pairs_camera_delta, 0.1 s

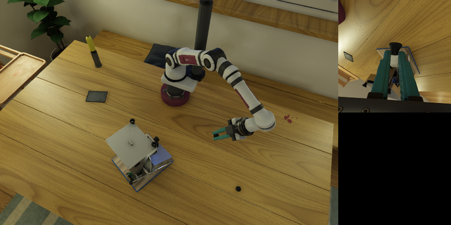R 197 97 953, -51 29 81, 17 96 -23, 13. Camera 1054, -1 -56 -83

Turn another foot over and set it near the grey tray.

position x=-46 y=+4 z=-16 rotation rx=+2.0 ry=+6.5 rz=+3.4 grip=-13
